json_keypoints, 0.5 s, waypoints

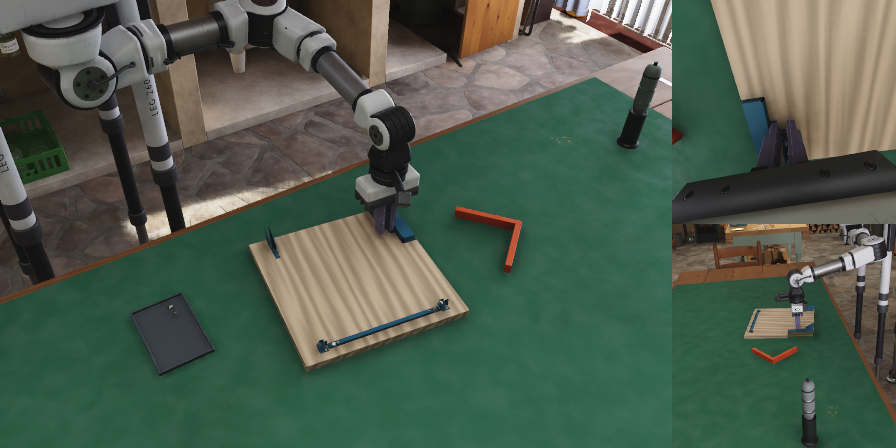R 622 380 32, 0 0 -100, -20 -98 0, 10. Base. Camera 1307 -289 896, -58 46 -67, 62 78 0
{"arm": {"points": [622.2, 380.0, 151.9, 624.6, 394.5, 31.8, 618.7, 364.9, 31.9]}, "base": [0.0, 0.0, 0.000]}

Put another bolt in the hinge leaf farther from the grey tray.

{"arm": {"points": [622.2, 380.0, 149.5, 624.2, 393.1, 29.4, 618.9, 366.5, 29.5]}, "base": [-0.1, 0.0, 0.000]}
